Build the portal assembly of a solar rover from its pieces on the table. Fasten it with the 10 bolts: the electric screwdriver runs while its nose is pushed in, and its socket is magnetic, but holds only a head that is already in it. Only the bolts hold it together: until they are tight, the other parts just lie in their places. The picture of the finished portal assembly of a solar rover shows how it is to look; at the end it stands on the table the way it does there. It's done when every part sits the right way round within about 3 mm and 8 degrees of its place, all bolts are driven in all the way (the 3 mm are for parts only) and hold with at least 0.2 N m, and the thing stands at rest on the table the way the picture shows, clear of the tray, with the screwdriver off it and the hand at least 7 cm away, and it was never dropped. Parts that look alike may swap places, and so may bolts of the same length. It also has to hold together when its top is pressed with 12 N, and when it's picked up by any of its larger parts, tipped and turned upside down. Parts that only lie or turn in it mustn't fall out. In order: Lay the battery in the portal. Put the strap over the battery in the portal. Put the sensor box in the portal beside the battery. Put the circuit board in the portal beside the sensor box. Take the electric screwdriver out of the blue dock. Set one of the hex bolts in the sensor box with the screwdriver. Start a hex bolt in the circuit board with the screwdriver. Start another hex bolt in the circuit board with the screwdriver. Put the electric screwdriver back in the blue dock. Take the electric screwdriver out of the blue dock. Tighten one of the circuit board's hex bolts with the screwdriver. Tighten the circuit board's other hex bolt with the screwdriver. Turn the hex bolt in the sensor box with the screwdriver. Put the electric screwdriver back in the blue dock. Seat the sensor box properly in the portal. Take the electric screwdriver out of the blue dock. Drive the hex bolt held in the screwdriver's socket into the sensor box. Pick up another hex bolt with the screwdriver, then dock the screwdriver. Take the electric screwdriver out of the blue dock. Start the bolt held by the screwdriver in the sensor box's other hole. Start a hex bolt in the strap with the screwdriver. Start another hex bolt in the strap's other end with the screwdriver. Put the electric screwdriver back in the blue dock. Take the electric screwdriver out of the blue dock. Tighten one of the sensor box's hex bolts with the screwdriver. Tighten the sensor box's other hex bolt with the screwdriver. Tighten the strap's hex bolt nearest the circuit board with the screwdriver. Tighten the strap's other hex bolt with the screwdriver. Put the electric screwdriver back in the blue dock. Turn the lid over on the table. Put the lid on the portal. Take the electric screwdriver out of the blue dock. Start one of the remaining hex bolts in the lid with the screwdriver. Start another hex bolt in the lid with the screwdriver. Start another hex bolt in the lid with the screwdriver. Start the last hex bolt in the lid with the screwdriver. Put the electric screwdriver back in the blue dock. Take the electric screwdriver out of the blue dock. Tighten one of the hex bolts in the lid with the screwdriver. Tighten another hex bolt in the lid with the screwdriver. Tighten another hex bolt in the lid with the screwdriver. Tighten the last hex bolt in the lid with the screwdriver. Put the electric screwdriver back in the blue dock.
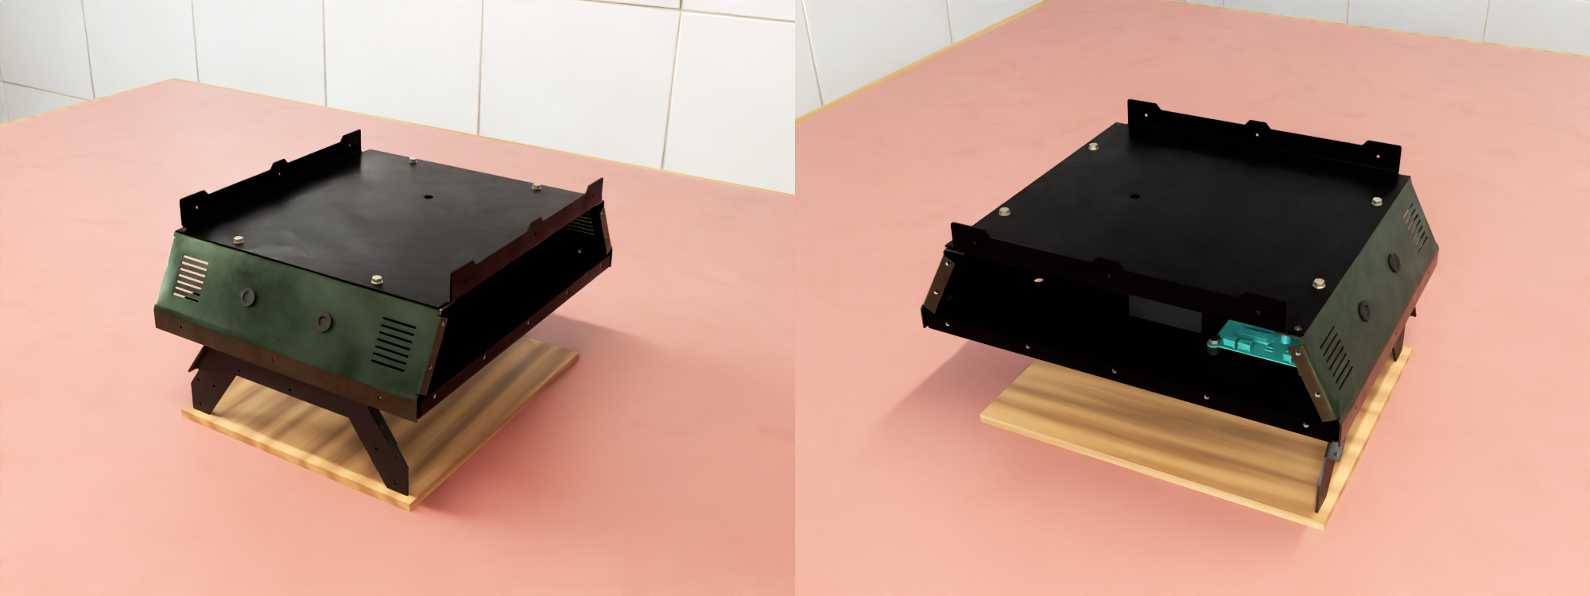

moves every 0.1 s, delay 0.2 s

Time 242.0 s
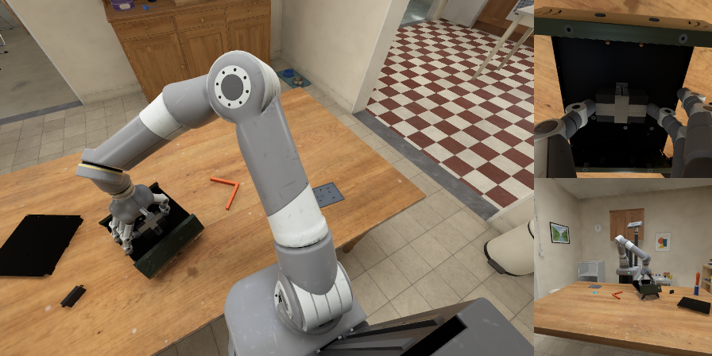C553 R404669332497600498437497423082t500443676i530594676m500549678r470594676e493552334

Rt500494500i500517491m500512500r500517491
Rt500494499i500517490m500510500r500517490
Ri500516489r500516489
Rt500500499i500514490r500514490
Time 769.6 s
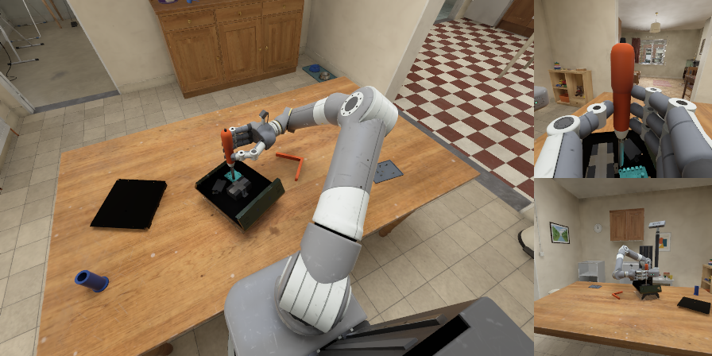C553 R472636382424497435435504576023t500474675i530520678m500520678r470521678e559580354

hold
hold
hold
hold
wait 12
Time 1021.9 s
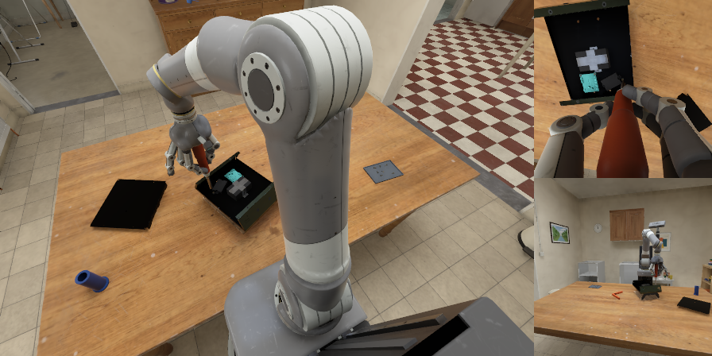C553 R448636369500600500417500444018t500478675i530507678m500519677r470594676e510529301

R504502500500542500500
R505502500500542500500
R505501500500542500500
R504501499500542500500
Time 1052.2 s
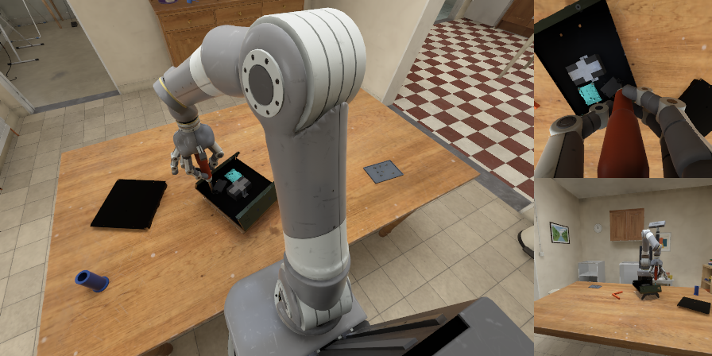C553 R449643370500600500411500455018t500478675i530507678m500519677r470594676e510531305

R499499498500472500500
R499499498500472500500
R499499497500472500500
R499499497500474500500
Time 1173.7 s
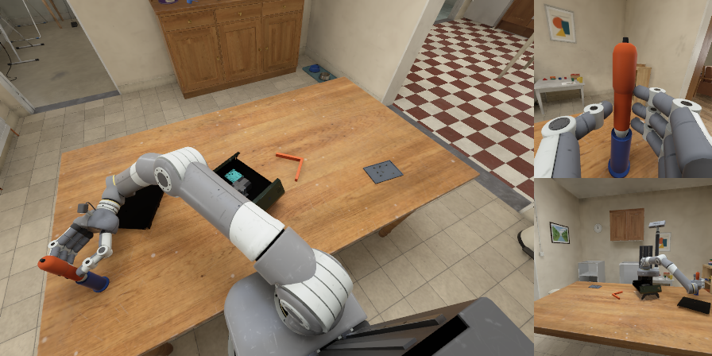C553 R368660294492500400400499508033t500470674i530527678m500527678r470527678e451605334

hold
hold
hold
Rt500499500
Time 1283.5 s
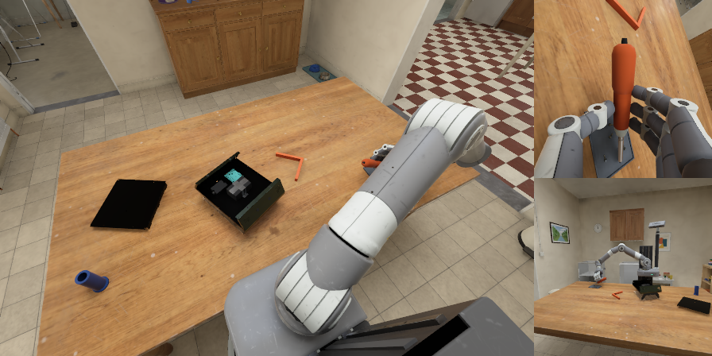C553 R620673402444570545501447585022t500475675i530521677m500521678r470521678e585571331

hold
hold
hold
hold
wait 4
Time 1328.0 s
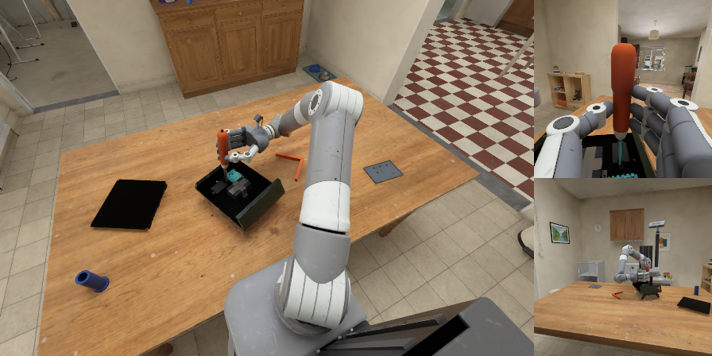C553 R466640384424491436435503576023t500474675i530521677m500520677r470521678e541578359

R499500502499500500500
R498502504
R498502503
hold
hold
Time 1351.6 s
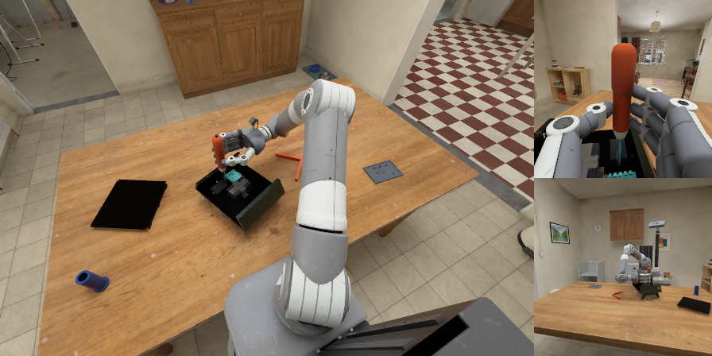C553 R463643383424497435435503576023t500474675i530520678m500520678r470520678e537577359

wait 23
Rm500488495
hold
hold
hold
hold
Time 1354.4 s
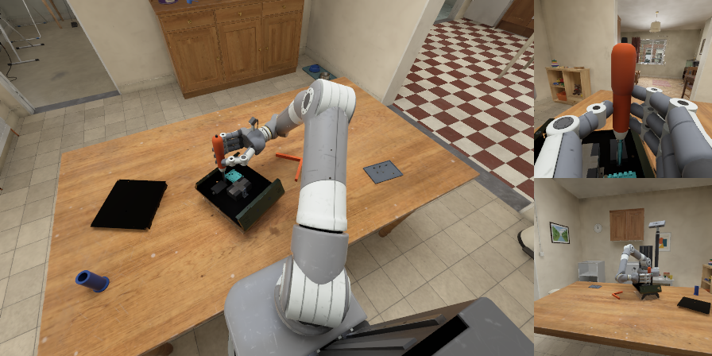C553 R463643383424497435435503576023t500474675i530520677m500520677r470520678e537577359

Rm500488496
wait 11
Ri500488495
hold
hold
Ri500488496
hold
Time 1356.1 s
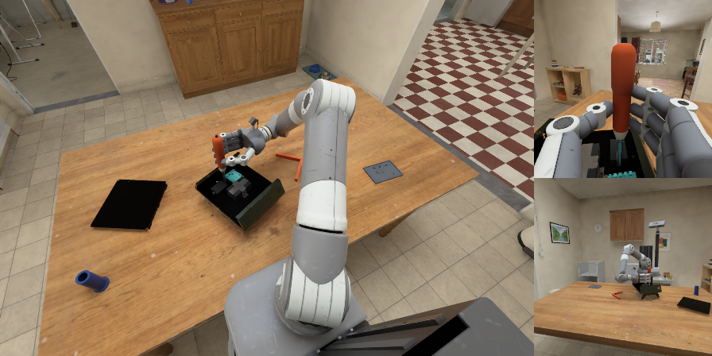C553 R463643383424497435435503576023t500474675i530520677m500520677r470520677e537577359

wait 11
R500502500
R500503500
Rr500488496
hold
hold
hold
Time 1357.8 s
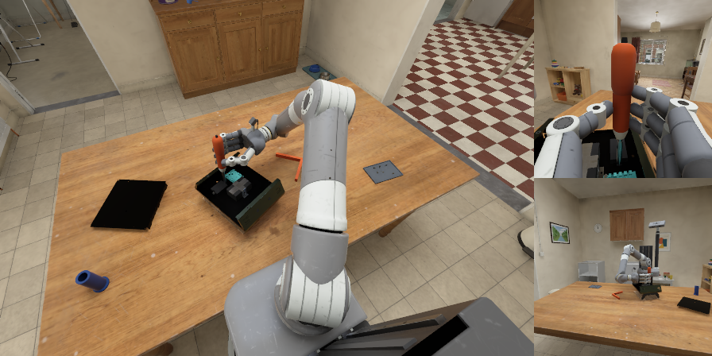C553 R463644383424497435435503576023t500474675i530520677m500520677r470520677e537577359

hold
hold
hold
hold
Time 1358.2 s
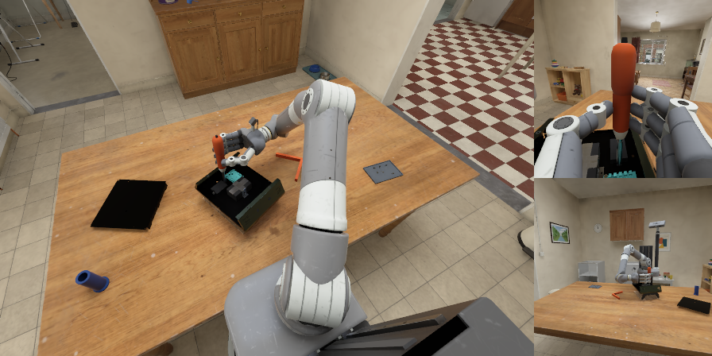C553 R463644383424497435435503576023t500474675i530520677m500520677r470520677e537577359

hold
hold
hold
hold
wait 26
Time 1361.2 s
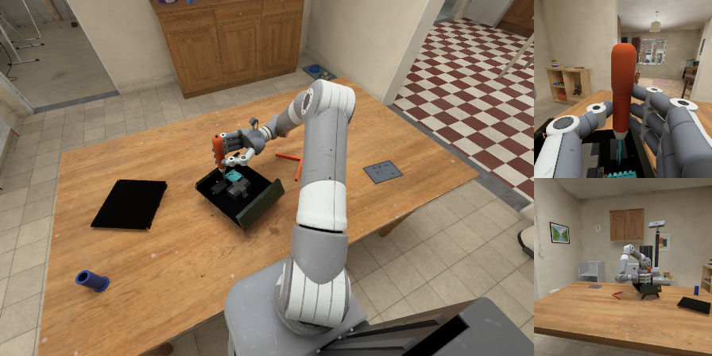C553 R463644383424497435435503576023t500474675i530520677m500520677r470520677e537577359

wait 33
R501503500
hold
hold
hold
hold
hold
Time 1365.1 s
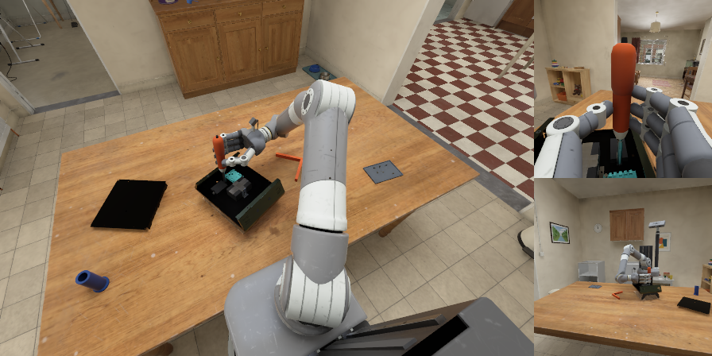C553 R463644383424497435435503576023t500474675i530520677m500520677r470520678e537577359

hold
hold
hold
hold
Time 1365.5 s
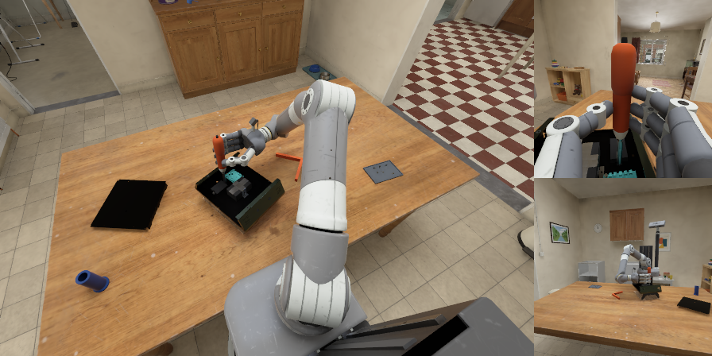C553 R463644383424497435435503576023t500474675i530520677m500520677r470520678e537577359

hold
hold
hold
hold
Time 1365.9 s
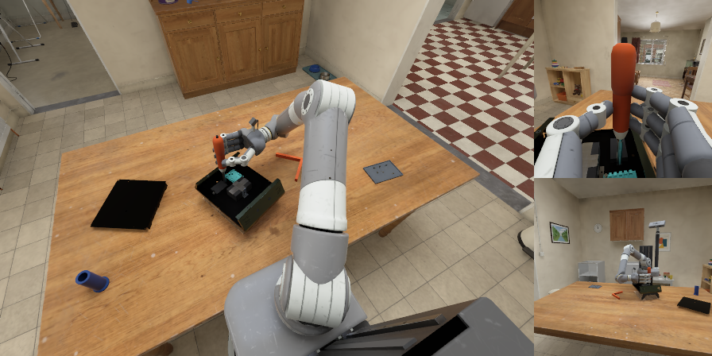C553 R463644383424497435435503576023t500474675i530520677m500520677r470520678e537577359

hold
hold
hold
hold
hold
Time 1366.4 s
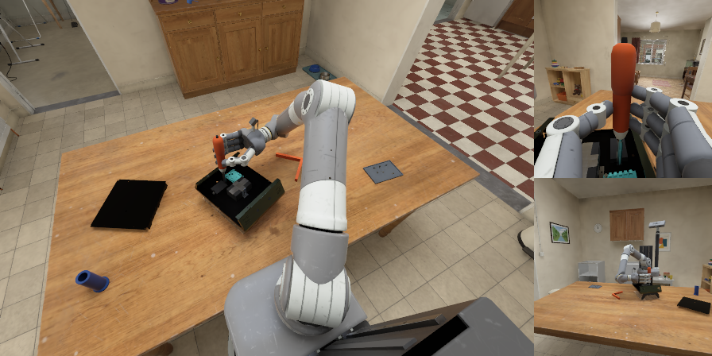C553 R463644383424497435435503576023t500474675i530520677m500520677r470520678e537577359

hold
hold
hold
hold
hold
hold
hold
hold
hold
hold
Rm500489497
hold
hold
hold
hold
hold
Rm500488496
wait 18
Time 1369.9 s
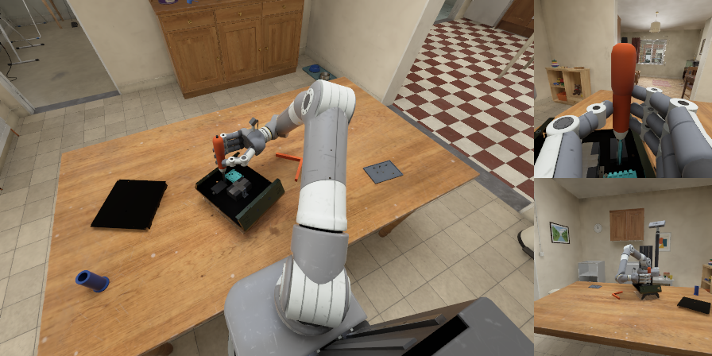C553 R463644383424497435435503576023t500474675i530520677m500520678r470520678e537577359

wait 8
Ri500489496
R500500500
R500497500
R500494500
R501490501
R501487501
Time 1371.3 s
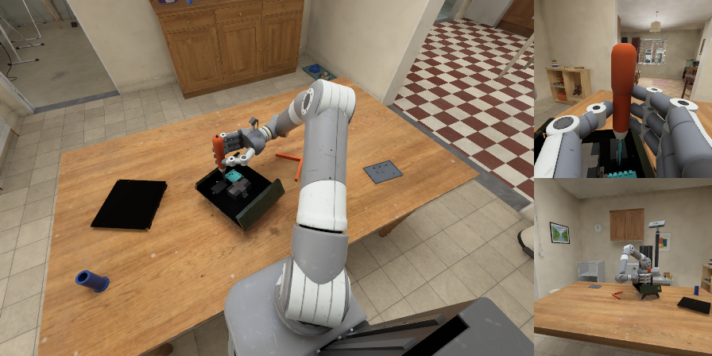C553 R463644383424497435435503576023t500474675i530520677m500520678r470520678e537577359

R501488501
R501491502
hold
hold
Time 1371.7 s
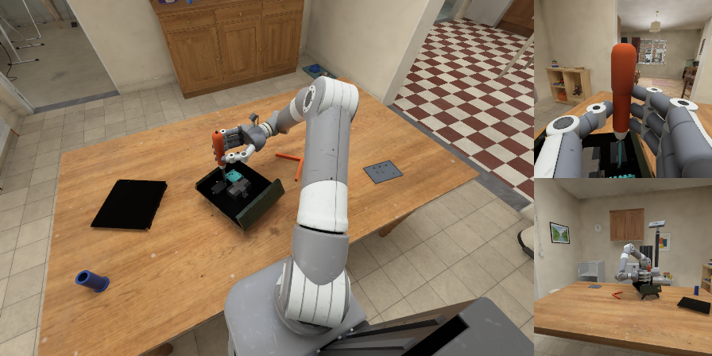C553 R463639383424497435435503576023t500474675i530520677m500520678r470521678e537574358

hold
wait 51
Ri500489497
hold
hold
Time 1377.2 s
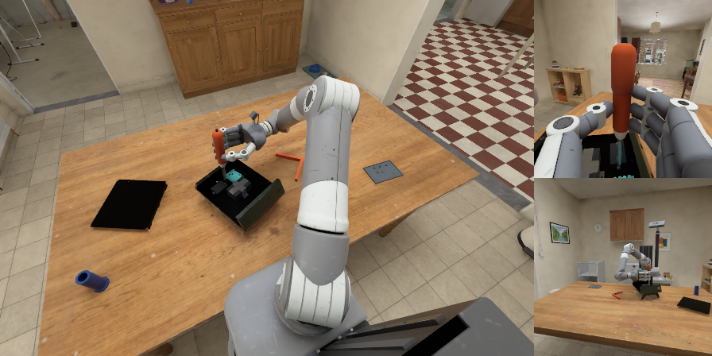C553 R464638384424497435435503576023t500474675i530520677m500520678r470521678e538574357

Ri500489496
hold
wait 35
R500494500
R501486500
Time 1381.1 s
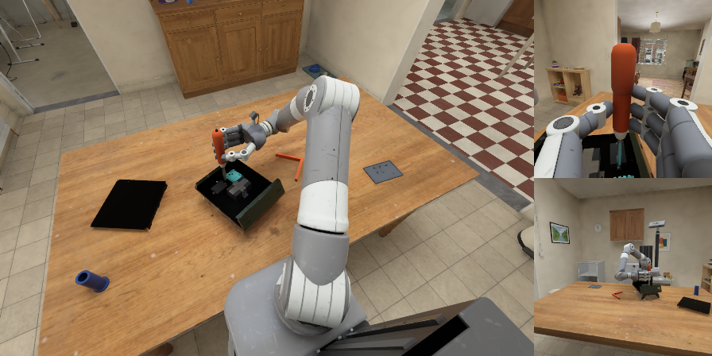C553 R464638384424497435435503576023t500474675i530520677m500520678r470521678e538574357

R502475501
R503466501501500500500
R511472500504499499500
R522487497508497498500
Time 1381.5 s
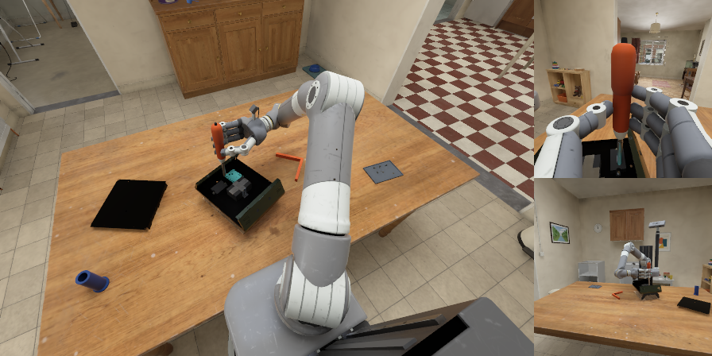C553 R464630384424497435435503576023t500474675i530520677m500520678r470521678e538571355

R533501496512495498500
R540511494514493497500
R543516494515493497500e517496492
R544516495516493497500
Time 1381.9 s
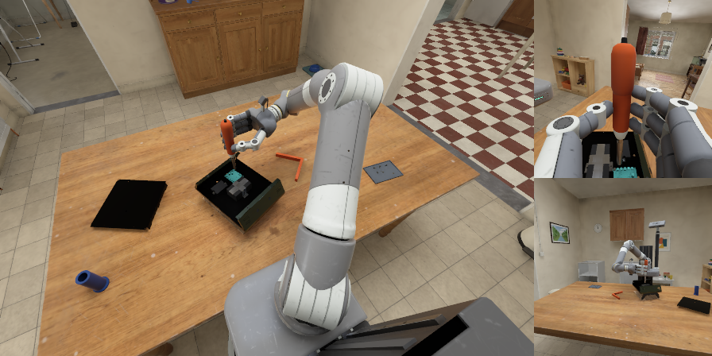C553 R476627382427510432431494573023t500474675i530520677m500520678r470520678e543565350

R545517496515492496500
R545520496514491496500
R544522498514491497500
R542521498513491497500
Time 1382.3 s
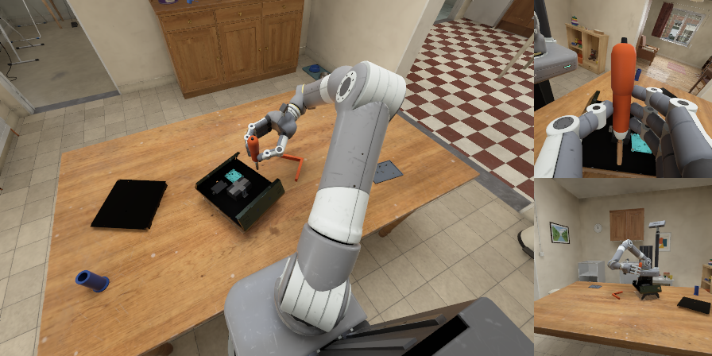C553 R495635380436530429423482562023t500474675i530520677m500520678r470520678e551562346

R544520498513491496500
R546520499513491496500
R547519500512491496500
R547517500511491496500
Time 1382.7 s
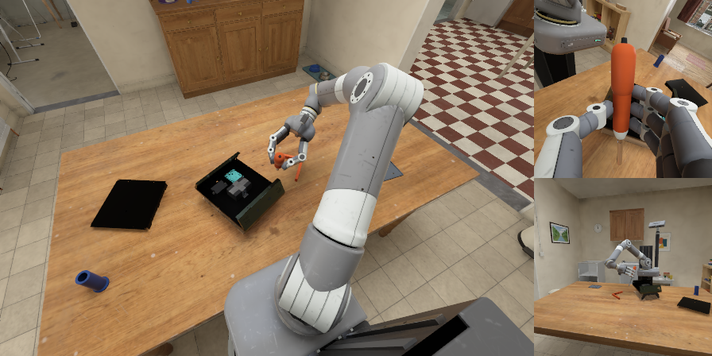C553 R515645379447547430415475547023t500474675i530520677m500520678r470520678e557562343

R546516500511490496500
R545516498511490496500
R545515500511490496500
R546514503510490496500
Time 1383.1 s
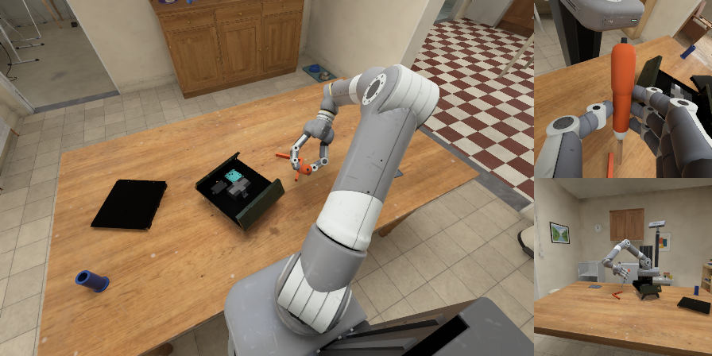C553 R536653379460562433409473530023t500474675i530520677m500520678r470520678e562561340

R546512505510490495500
R547510504509490495500
R547507502509489495500
R547508502509489494500
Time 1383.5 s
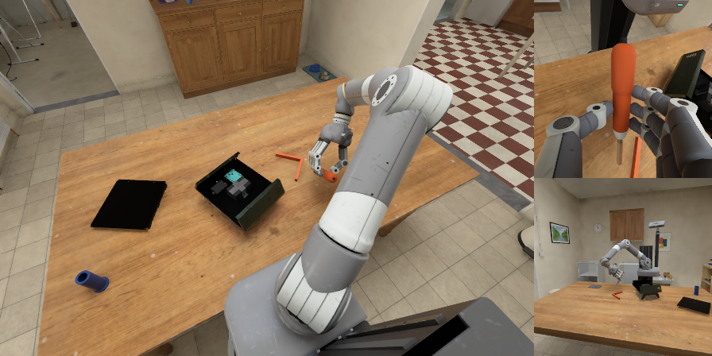C553 R557660380473574438404475512023t500474675i530520677m500520678r470520678e566560337

R546507500508490494500
R546506497508490494500
R548505497508489494500
R549504500507489494500
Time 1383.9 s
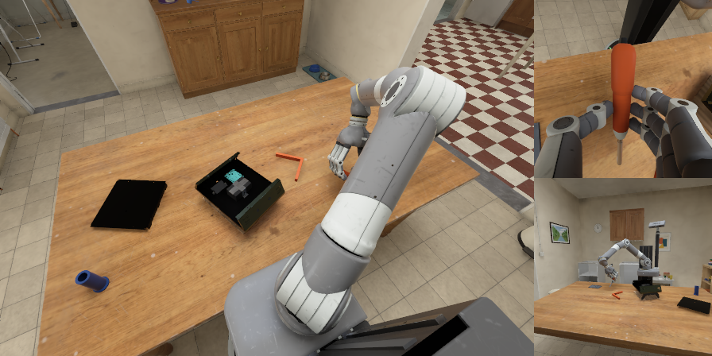C553 R578663380489583445402482494023t500474675i530520677m500520678r470520678e568559334

R549502502506489493500
R548500501506489493500
R547498500506489493500
R547498499505489492500
